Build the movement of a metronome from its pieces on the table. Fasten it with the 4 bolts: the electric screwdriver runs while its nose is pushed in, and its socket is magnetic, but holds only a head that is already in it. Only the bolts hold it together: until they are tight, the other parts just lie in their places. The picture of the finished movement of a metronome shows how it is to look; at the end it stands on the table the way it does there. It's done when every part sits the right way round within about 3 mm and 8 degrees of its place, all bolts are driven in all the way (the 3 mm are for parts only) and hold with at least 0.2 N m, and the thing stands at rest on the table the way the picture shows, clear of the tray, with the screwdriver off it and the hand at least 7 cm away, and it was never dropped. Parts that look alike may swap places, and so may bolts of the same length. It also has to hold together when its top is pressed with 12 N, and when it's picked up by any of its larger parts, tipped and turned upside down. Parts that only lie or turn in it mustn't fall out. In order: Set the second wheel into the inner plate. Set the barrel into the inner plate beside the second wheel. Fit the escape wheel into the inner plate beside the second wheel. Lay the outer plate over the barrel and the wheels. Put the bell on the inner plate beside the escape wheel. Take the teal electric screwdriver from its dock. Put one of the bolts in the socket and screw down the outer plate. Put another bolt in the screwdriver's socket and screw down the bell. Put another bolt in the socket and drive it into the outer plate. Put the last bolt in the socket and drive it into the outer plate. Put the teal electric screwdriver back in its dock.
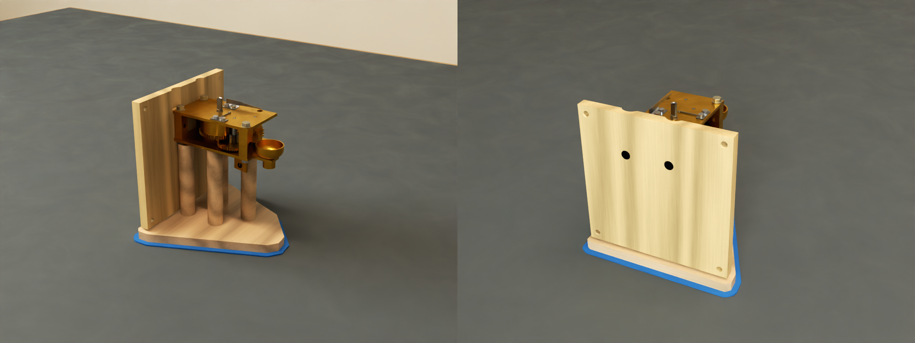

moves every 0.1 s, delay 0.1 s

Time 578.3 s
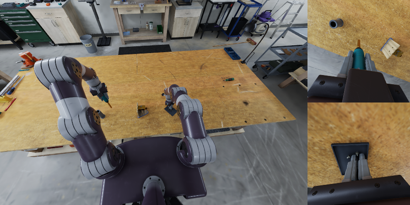C557 R544730377521597484561500579008e536623339 L410660360500600500594500535030e428557310

R500499499500500500497
hold
R501499499500500500497
hold
hold
R500499499500500500504
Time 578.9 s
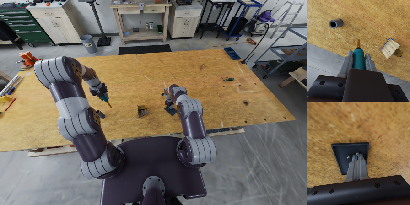C557 R544730378521597484561500579001e537623339 L410660360500600500594500535030e428557310

hold
R500498499500500500504
R500496498
R500492498
R500489499
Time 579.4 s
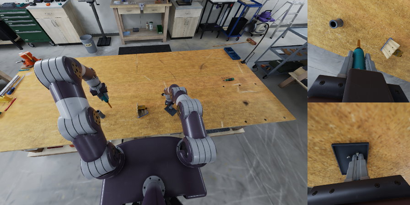C557 R544729377521597484561500579002e536623339 L410660360500600500594500535030e428557310

R500487499
R500487498
R500491498
hold
hold
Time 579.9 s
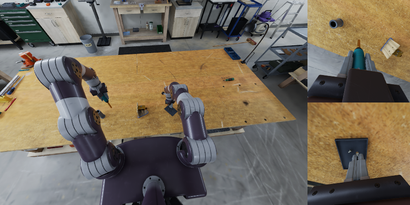C557 R544724377521597484561500579002e536617339 L410660360500600500594500535030e428557310

hold
hold
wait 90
R500498499501499501490 L502498499
R497496498501498502500 L506498498502500499500
R492492497501495504500 L514498496504500497500
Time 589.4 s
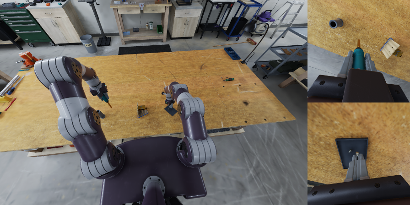C557 R544724377520597485560500580002e536617339 L410660360500600500594500535030e429557310

R484488493500491507500 L523497495506500495500
R475482491501486510500 L532497493508500492500
R466478487502481514500 L541497491510500490500
R459475485502477517500 L547497489510500488500
R457474485502475518500 L548497489510501486500
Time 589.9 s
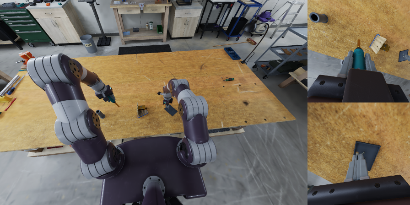C557 R531716373507599491539506592002e534605337 L425660357513598513592484534030e432551305

R457475486502475518500 L546498491509502485500
R454474487502474519500 L546498492508503485500
R453473487502474519500 L546498492506503485500
R454472486502475519500 L547498490505504484500
R457473485502476518500 L546497489505504484500
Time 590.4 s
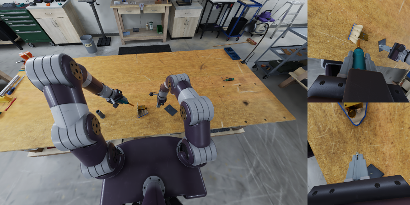C557 R508703367480598493492506600002e529592331 L449659352537589525586457527029e437549301

R462476485502479516500 L542498491504504486500
R470481487501483514500 L535501495502504489500
R479488490501488510500 L524506498501503492500
R488493494500493506500 L515508501
R495497497500497503500 L509506501
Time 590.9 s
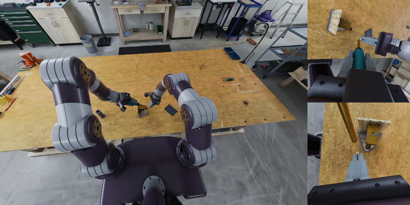C557 R492694361462591487463497593002e526587327 L466661350555579526577440521029e440552304

L505504500
hold
R500498499
R500498499 L501498499
L501498499500500499500
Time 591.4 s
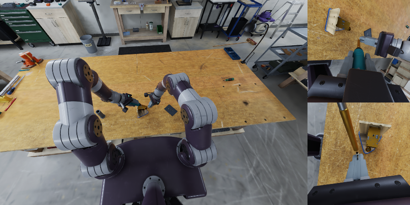C557 R491693361460591486461497592002e526587327 L468663350555579526577439520029e440554306

hold
L500499499
hold
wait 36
L502499500
L503500501
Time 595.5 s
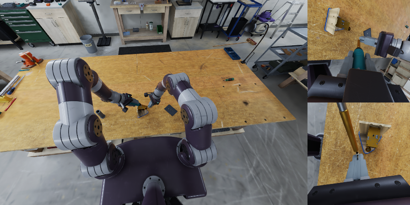C557 R491693361460591486461497592002e526587327 L468663350556579526576439521029e440554306

L504500501
L503501500
L503501500
hold
L501500499
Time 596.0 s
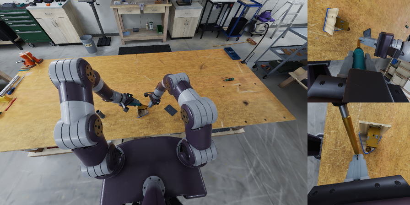C557 R491693361460591486461497592002e526587327 L469664351556579526576439521029e441555307

L501500499501500500500
hold
L500499499500500501500
hold
L501499499499500500500
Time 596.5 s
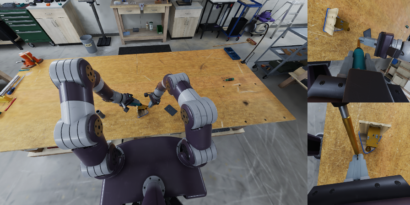C557 R491693361461591486461497592002e526587327 L469664351556579526577439520029e441555307

L501499499499500499500
L502499499501500499500
hold
L501499499501500500500
hold
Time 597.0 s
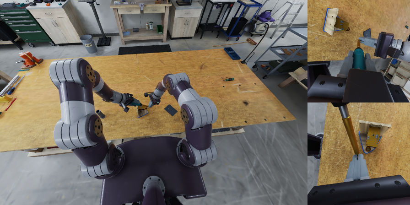C557 R491693361461591486461497592002e526587327 L470664351556579526577439520029e441555307

L500500499500500501500
L501500499506509504500
L501499499513521507500
L501499499519528509500
L501499499521529509500
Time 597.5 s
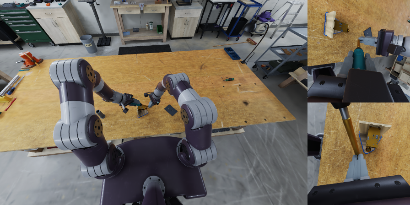C557 R491693361460591486461497592002e526587327 L470664351556579526581442504029e441556307

L501499499521528509500
L501499500520528510500
L501499500520528510500
L500499499520528511500
L500499499520528510500
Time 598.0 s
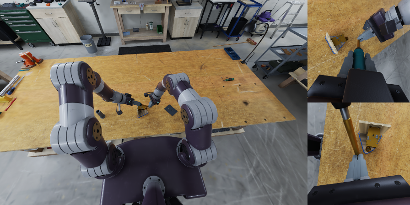C557 R491693361460591486461497592001e526587327 L470664351556579526575465444029e442557305

L501499499519527509500
hold
L501499499500499500500
L500499499493489496500
L500499499492488496500
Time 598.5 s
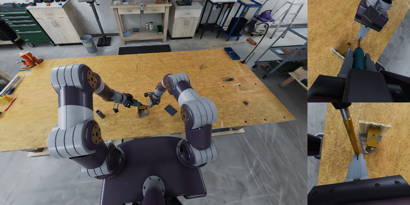C557 R491693361460591486461497592001e526587327 L470664351556579526556487418029e442557304

L501499500495492497500
L501499499
L501499499500499500500
hold
Le503514480
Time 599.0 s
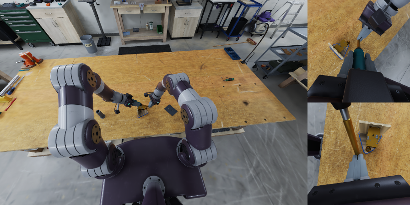C557 R491693361460591486461497592002e526587327 L470664351556579526564479426029e442557304

L500499500
hold
R500497499500500500514
R500501499
hold
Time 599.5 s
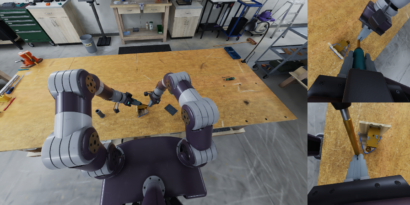C557 R491690361460591486461497592013e526585326 L470662352556579526564479426029e443558299

hold
hold
R502500499
R504503501
R507505503
